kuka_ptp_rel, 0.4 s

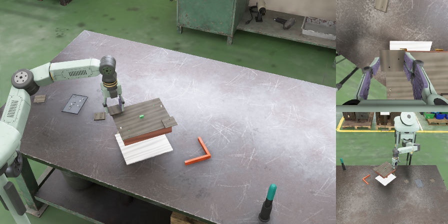R joints -23 113 85 87 68 96 -111, 723 -212 214, 0 0 -100, 71 -70 0, 58. Torso joints 607. Base. Camera -396 -983 1448, 66 29 -69, 39 -92 -1

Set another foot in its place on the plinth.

PTP_REL {A1 0.41, A2 -0.18, A3 0.77, A4 0.58, A5 0.87, A6 -0.34, A7 0.15}
GRIP(50.1)
